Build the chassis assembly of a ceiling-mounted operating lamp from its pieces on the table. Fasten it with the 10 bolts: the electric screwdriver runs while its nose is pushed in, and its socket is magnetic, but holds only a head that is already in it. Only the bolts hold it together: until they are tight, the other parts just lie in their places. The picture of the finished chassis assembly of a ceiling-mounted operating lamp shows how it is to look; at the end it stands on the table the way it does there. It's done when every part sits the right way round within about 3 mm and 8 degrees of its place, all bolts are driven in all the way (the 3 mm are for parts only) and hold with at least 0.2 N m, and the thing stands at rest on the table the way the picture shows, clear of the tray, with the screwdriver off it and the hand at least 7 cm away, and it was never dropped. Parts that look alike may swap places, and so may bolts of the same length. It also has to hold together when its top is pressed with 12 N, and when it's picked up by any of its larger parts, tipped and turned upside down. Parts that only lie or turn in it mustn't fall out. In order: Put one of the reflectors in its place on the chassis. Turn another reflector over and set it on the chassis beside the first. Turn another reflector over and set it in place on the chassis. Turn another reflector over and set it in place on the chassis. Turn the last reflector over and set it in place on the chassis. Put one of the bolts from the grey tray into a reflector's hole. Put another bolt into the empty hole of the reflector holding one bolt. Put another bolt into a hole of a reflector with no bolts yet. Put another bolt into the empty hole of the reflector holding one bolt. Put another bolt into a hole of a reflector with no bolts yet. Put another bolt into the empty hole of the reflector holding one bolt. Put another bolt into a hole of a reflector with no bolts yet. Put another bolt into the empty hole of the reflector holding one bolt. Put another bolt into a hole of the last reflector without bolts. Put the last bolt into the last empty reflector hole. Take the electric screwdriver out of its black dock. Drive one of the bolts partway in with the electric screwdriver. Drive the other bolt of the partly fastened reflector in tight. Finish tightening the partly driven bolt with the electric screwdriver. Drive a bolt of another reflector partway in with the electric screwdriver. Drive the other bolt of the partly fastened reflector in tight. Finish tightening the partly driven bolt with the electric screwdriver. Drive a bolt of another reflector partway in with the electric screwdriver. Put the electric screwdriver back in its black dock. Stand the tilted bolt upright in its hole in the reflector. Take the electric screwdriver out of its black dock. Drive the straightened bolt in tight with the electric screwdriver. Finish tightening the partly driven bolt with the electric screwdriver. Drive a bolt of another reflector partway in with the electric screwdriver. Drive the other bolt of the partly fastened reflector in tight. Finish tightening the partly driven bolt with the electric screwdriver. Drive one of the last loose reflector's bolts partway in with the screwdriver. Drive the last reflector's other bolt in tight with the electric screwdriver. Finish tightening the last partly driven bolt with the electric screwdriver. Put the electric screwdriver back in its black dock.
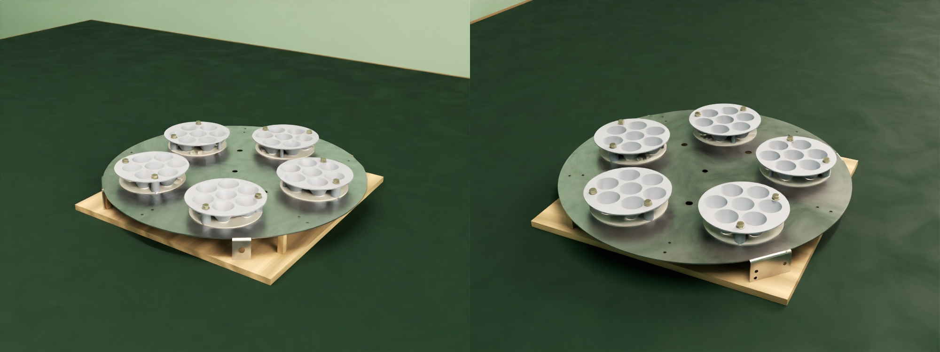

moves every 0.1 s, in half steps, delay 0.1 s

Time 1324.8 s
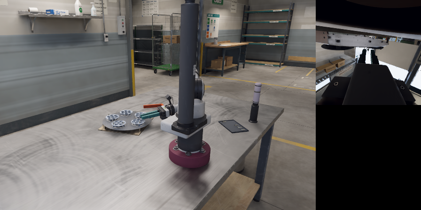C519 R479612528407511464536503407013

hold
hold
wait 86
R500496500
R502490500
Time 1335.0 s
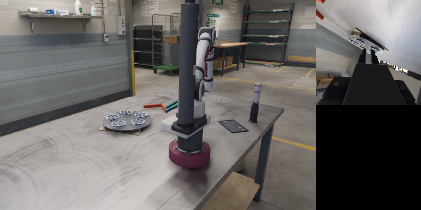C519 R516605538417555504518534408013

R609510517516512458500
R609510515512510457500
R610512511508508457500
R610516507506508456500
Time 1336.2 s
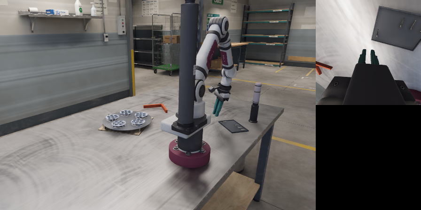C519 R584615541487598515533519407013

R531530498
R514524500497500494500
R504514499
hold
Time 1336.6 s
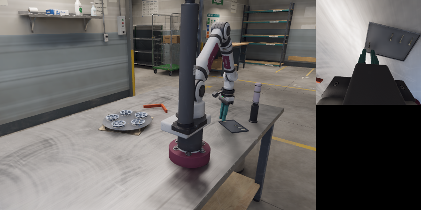C519 R592622540496599510534511407013

hold
hold
hold
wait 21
R502506500
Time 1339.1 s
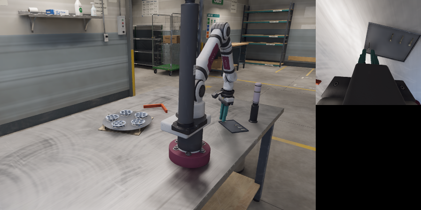C519 R592622540497599510534511407013

R502510502
R500512502
R500512500
R500510500
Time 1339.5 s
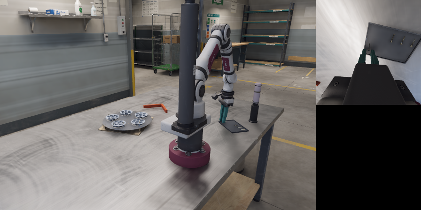C519 R592624541496599510534511407013

R500506500
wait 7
R500502500500500500493
hold
hold
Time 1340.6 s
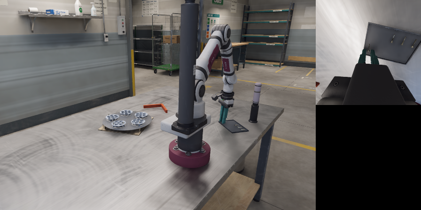C519 R592625541497599510534511407013

hold
hold
R500504498500500500497
hold
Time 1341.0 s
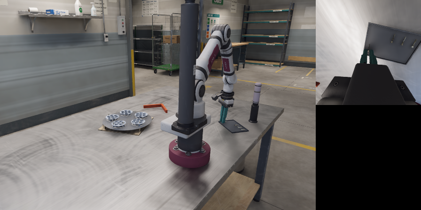C519 R592625541497599510534511407006

R500504498500500500505
hold
hold
hold
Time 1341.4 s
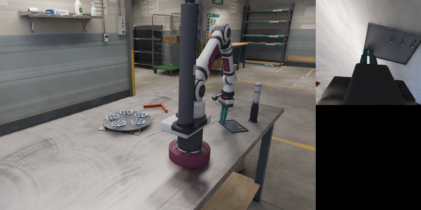C519 R592625541497599511534511407006

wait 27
R498500500
R498494500
R496484501500500502500
R492472503501500504500
R477462505503500508500
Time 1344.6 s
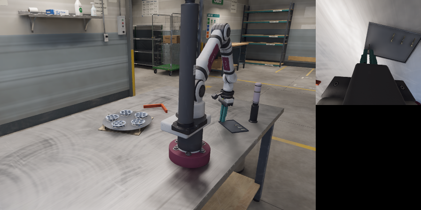C519 R592623541496599511534512407006

R458458508506498515500
R434462513509498523500
R411468518512496534500
R398472522511496540500
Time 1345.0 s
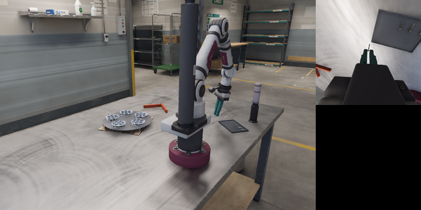C519 R581614543484597515533520408006

R394474522508496542500
R392476520506494543500
R391478517504492545500
R393480516498492546500
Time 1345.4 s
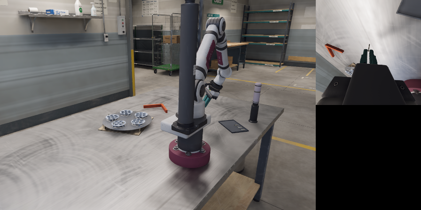C519 R558609547456588519528533410006

R395480514494492546500
R394482510490490545500
R392484508488490545500
R392484506484490544500
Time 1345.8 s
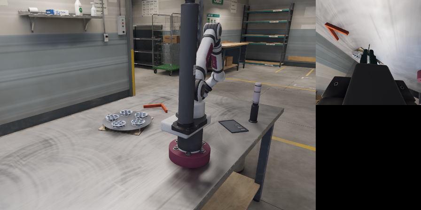C519 R535605549430571510523535409006

R393484504480488544500
R393486502476484543500
R393488500472484541500
R395492498471482538500
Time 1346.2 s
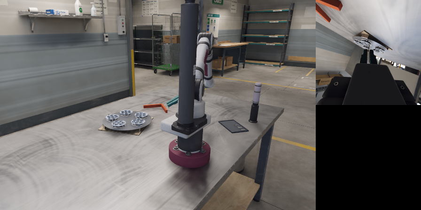C519 R512602549412547491523527407006

R395496498469482536500
R406502497469482532500
R424510498472484526500
R444520496479488519500
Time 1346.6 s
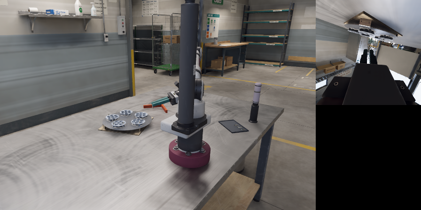C519 R492601549407521470532512406006

R464526497486494510500
R482526500493498505500
R492520501
R498512500
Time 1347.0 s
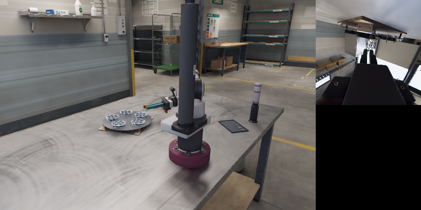C519 R485606548407511464536506407006

hold
hold
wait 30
R500502500
R500506500
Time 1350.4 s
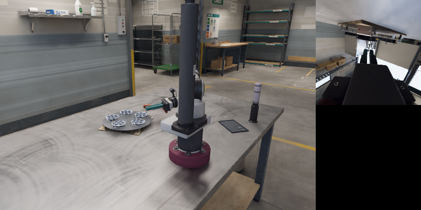C519 R485607548407511465536506407006

R500508500
R500508500
R500506502
hold
